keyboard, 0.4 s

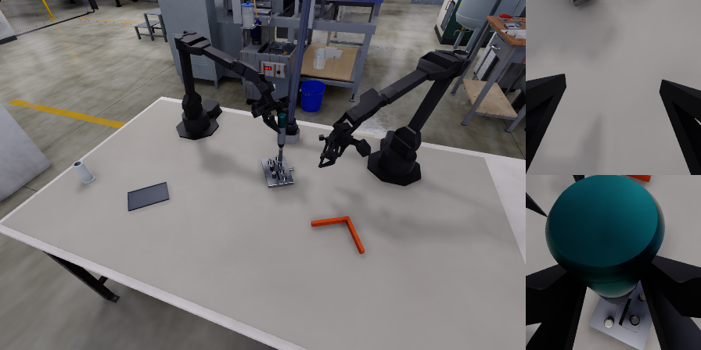R 59 534 768, 42 72 -56, -81 1 -59, 31. L 211 625 698, -30 95 10, 34 1 94, 66. Camera 738, -1 71 71, 100 2 0

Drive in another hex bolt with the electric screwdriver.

R> a5 f3 s1 j1 x5
